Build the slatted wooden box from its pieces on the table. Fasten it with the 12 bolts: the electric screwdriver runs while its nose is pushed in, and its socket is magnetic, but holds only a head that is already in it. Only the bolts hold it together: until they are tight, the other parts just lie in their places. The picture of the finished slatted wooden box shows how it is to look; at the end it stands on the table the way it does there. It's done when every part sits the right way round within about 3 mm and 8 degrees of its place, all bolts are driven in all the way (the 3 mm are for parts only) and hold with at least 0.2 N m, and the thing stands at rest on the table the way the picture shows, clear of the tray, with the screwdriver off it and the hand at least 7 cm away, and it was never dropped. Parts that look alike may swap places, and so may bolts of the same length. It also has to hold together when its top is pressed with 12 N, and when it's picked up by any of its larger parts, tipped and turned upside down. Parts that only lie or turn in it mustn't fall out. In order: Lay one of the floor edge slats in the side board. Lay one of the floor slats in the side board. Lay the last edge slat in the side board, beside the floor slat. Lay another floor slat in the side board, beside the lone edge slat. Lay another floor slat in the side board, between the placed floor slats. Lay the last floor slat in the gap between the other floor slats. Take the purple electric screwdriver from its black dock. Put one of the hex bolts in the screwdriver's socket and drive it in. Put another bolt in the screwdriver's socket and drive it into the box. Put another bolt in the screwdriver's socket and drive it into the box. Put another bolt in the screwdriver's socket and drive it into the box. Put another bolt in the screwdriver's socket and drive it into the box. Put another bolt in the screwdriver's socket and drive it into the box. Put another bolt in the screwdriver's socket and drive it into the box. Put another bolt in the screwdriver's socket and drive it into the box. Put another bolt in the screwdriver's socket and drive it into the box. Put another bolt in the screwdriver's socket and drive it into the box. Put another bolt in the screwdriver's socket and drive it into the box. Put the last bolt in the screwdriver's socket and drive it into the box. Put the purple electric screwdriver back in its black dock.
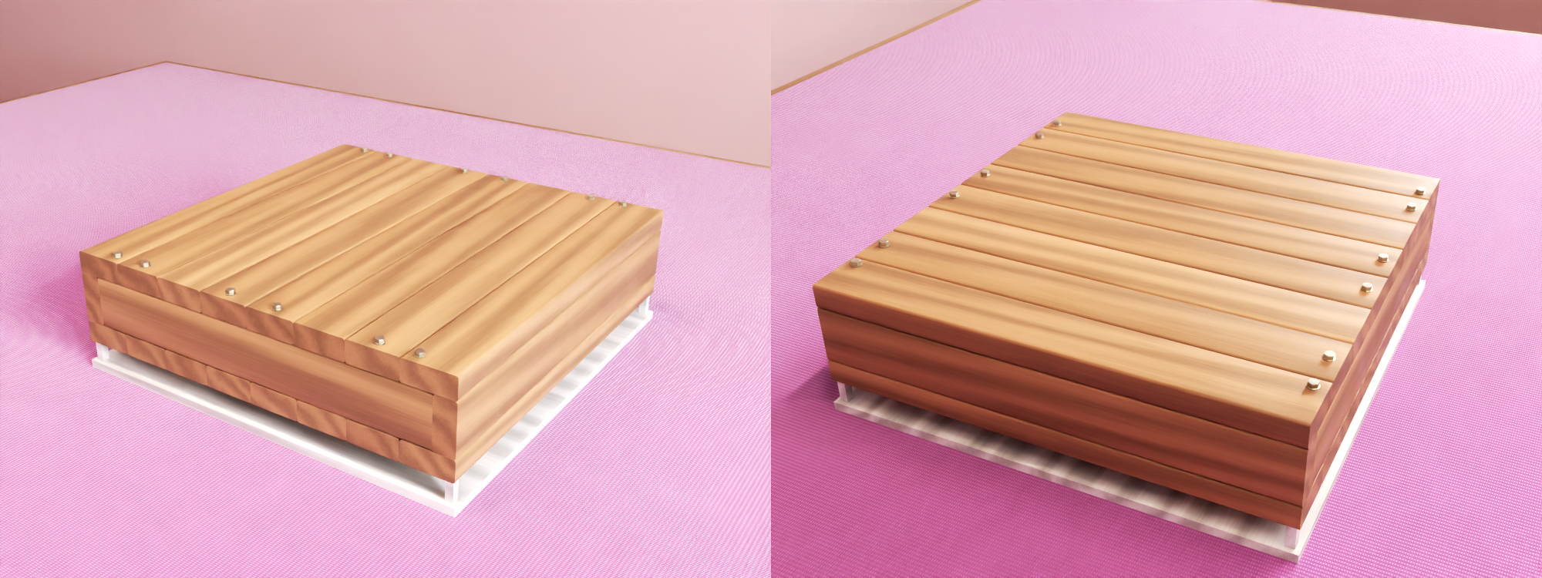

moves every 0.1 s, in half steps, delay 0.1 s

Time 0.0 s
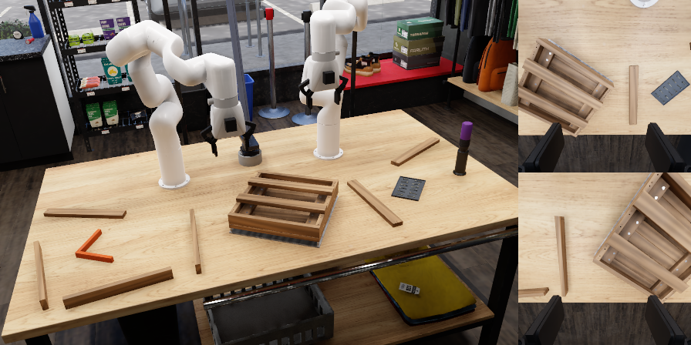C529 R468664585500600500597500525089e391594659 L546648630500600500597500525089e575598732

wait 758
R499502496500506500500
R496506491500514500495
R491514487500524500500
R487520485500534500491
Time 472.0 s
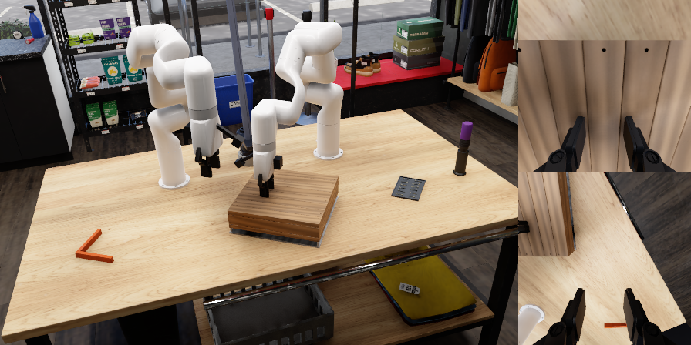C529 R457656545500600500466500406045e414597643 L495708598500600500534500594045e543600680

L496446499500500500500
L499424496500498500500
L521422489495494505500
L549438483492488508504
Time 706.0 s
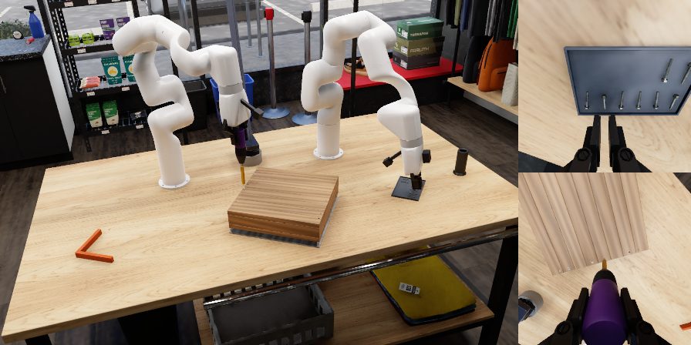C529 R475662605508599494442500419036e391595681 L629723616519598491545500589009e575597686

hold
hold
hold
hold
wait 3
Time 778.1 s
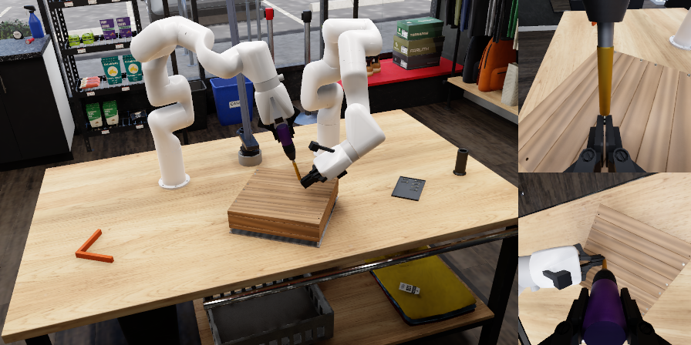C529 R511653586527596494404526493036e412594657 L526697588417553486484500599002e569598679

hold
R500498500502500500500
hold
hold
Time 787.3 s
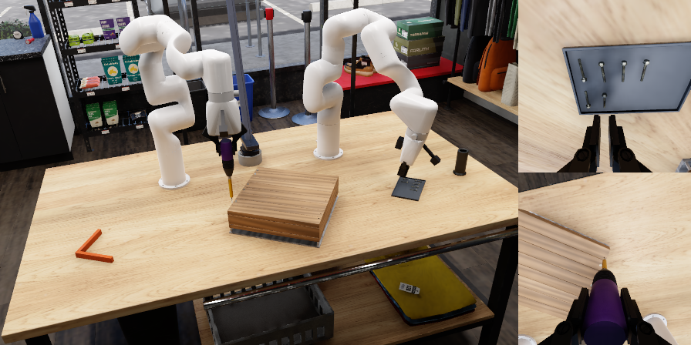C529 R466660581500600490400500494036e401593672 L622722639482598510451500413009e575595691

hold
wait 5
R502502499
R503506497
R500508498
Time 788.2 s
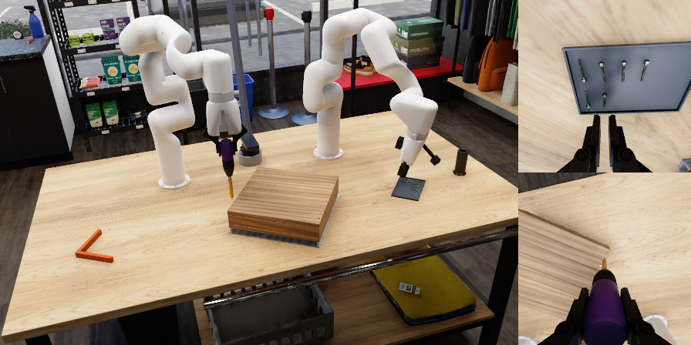C529 R466661581501600490400500494036e401593672 L622722639482598510451500413009e575595691

R499504498
R498500500
hold
R500500502
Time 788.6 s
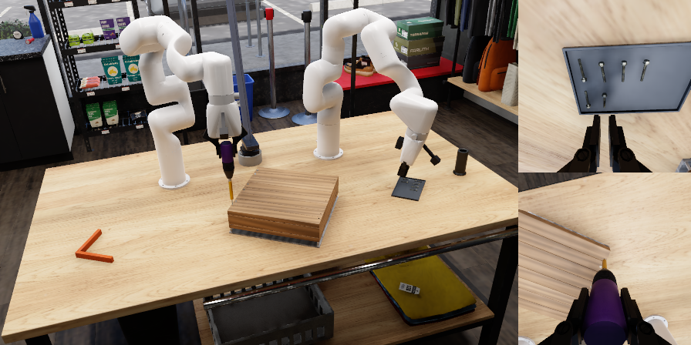C529 R466662580500600490400500494036e401593671 L622722639482598510451500413009e575595691

hold
hold
hold
hold
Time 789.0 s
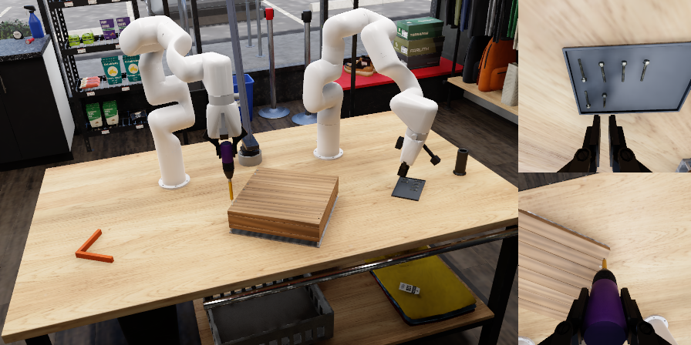C529 R466662580500600490400500494036e401593671 L622722639482598510451500413009e575595691

hold
hold
hold
hold
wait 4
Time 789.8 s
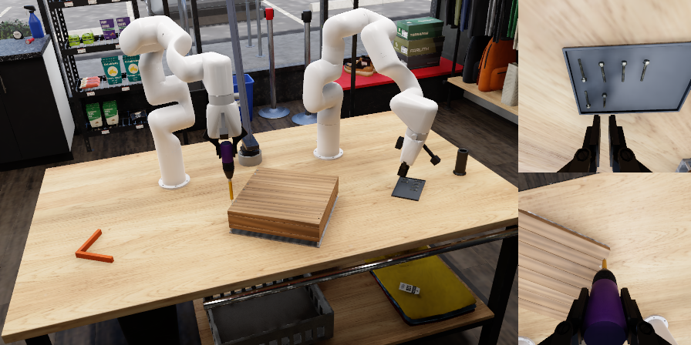C529 R466662580500600490400500494036e401593671 L622722639482598510451500413009e575595691

hold
hold
hold
hold
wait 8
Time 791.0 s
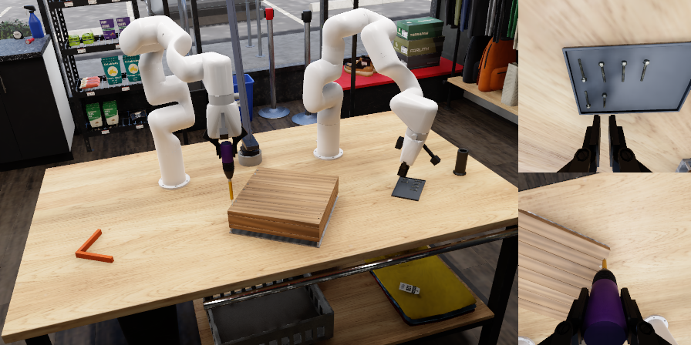C529 R466662580500600490400500494036e401593671 L622722639482598510451500413009e575595691

R502498500
hold
hold
R500498500
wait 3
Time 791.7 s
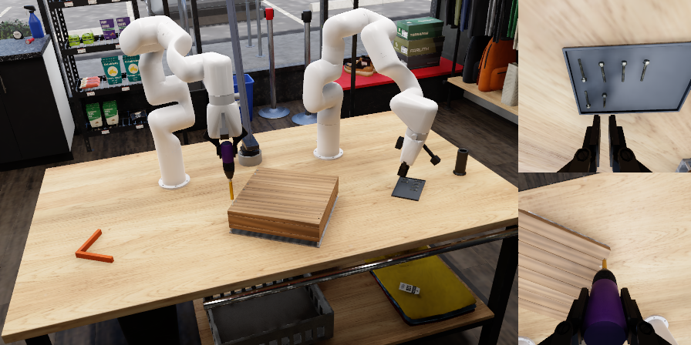C529 R466662581500600490400500494036e401593671 L622722639482598510451500413009e575595691

hold
hold
hold
hold
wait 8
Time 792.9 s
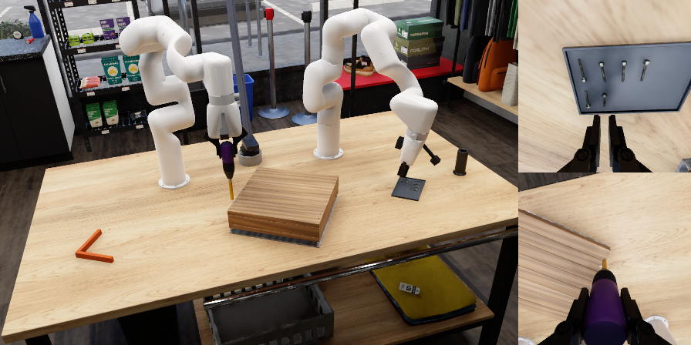C529 R466662581500600490400500494036e401593671 L622722639482598510451500413009e575595691

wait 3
R500502500
R500506500
R500510500
R500510500
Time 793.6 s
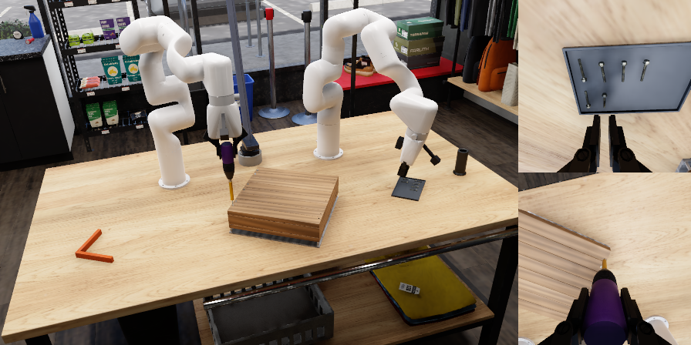C529 R466663580500600490400500494036e401593671 L622722639482598510451500413009e575595691

R500512500
R500512500
R500510500
R500508500
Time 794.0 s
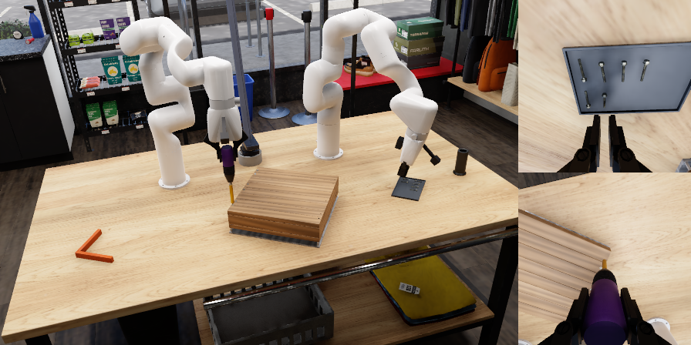C529 R466666580500600490400500494036e401593671 L622722639482598510451500413009e575595691

R500510500
R500512500
R500514502
R497514503
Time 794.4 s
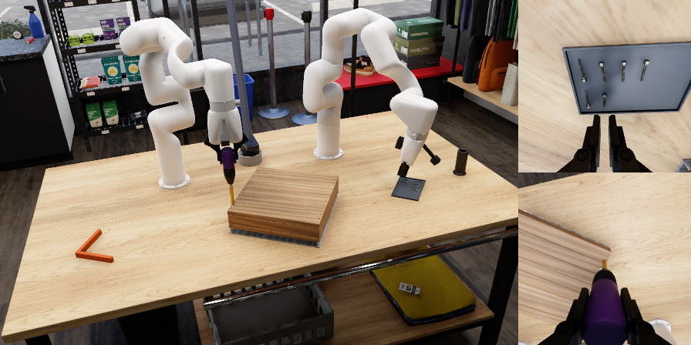C529 R466667580500600490400500494036e401593670 L622722639482598510451500413009e575595691

hold
hold
hold
R498512501
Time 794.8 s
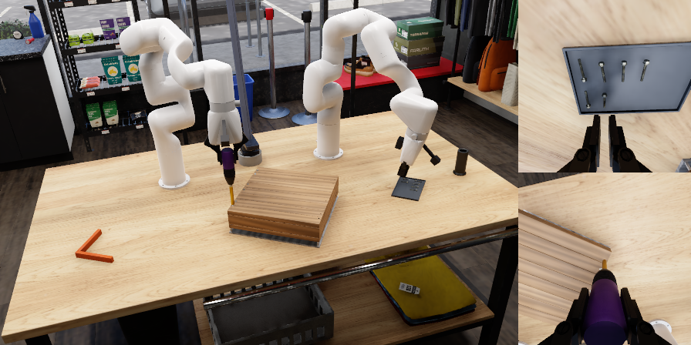C529 R466668581501600490400500494036e401593671 L622722639482598510451500413009e575595691

hold
hold
hold
hold
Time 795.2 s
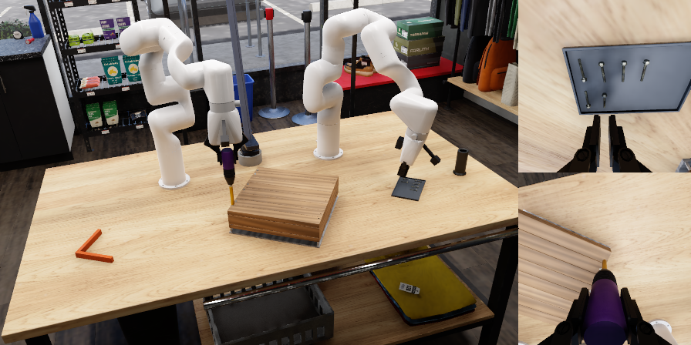C529 R466668581501600490400500494036e401593671 L622722639482598510451500413009e575595691

R500512502
hold
hold
R498512501
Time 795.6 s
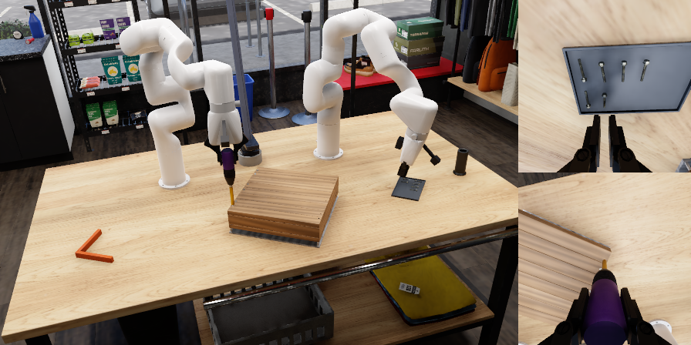C529 R466668581500600490400500494036e401593671 L622722639482598510451500413009e575595691

hold
hold
hold
hold
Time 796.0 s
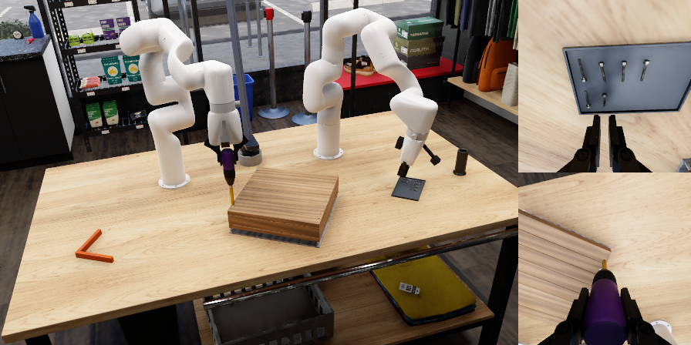C529 R466668581501600490400500494036e401593671 L622722639482598510451500413009e575595691

R498512501
hold
hold
R498512501
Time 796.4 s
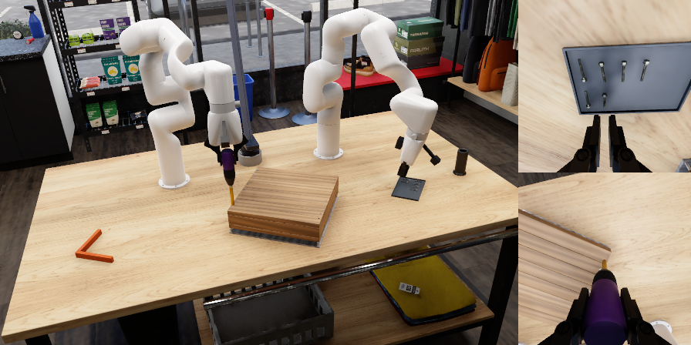C529 R466669581501600490400500494036e401593671 L622722639482598510451500413009e575595691

hold
hold
R498512501
hold
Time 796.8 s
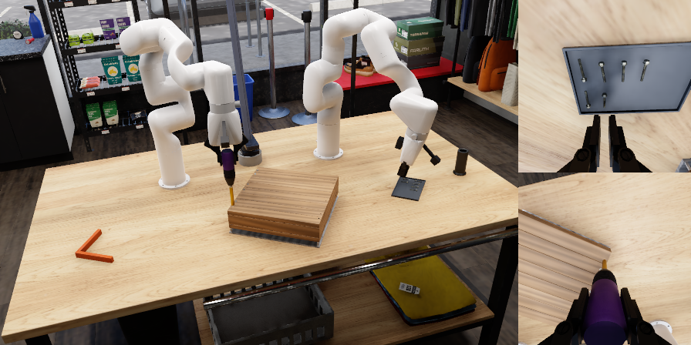C529 R466669581501600490400500494036e401593671 L622722639482598510451500413009e575595691

hold
R500512502
hold
hold
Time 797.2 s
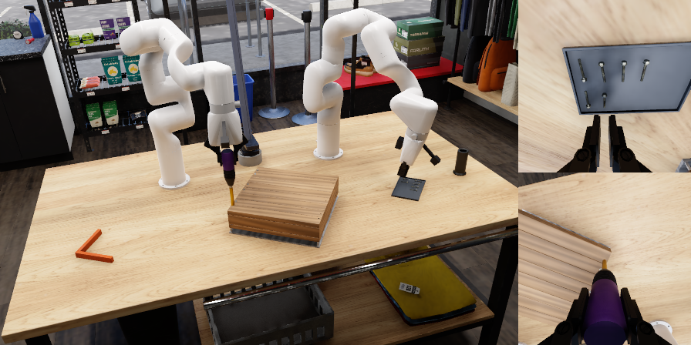C529 R466669581501600490400500494036e401593671 L622722639482598510451500413009e575595691

R498512501
hold
hold
R498512501
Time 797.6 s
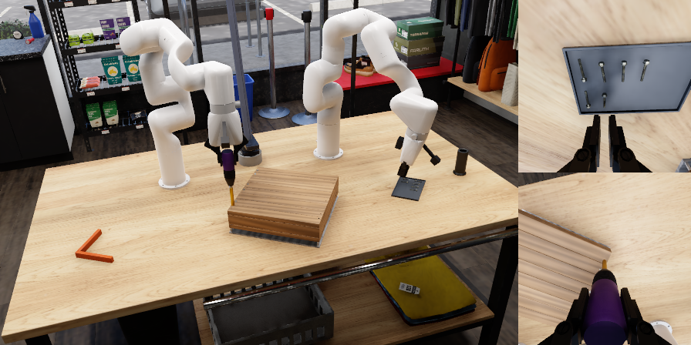C529 R466669581501600490400500494036e401593671 L622722639482598510451500413009e575595691

hold
hold
hold
R498512501
